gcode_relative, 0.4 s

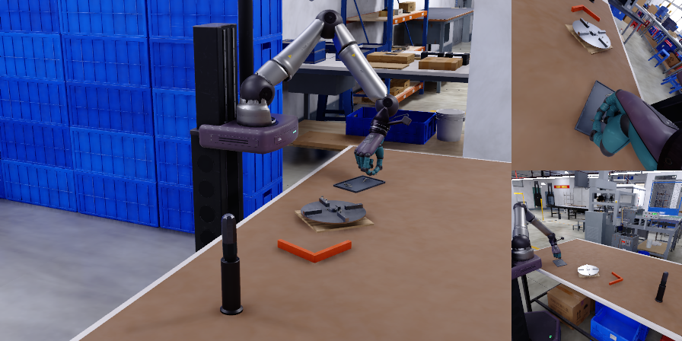R 445 73 25, 13 3 -99, -42 -91 -8, 0, tips 18 39 106, 19 52 108, 7 43 71, -10 40 63, -21 40 56. Base. Camera 1054 -1987 682, -43 86 -29, 89 45 -1

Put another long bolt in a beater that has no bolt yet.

G91 G1 X2.2 Y-30.0 Z23.6 A0.3 B6.3 C2.7 S0.1
